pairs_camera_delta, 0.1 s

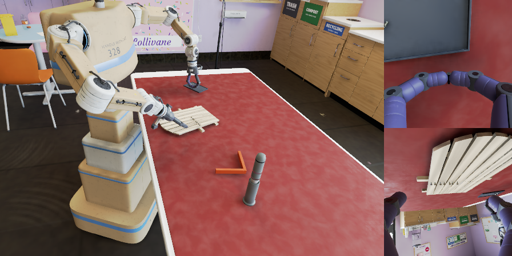R -77 -44 1228, 37 20 90, -72 -56 42, 110, tips 0 -64 146, 0 63 147. L 9 -268 1710, 4 92 40, 72 25 -65, 1, tips 0 10 130, 0 -8 131. Base. Camera 758, 6 -83 -56

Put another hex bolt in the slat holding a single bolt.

R: position x=+0 y=+0 z=+0 thumb thumb_x=+0 thumb_y=+0 thumb_z=+0 index index_x=+0 index_y=+0 index_z=+0 | L: position x=-1 y=+5 z=-9 rotation rx=-2.0 ry=-6.2 rz=-3.6 grip=-1 thumb thumb_x=+0 thumb_y=-4 thumb_z=-3 index index_x=+0 index_y=+7 index_z=-4 | base forward=+0 left=+0 turn_left=+0.0
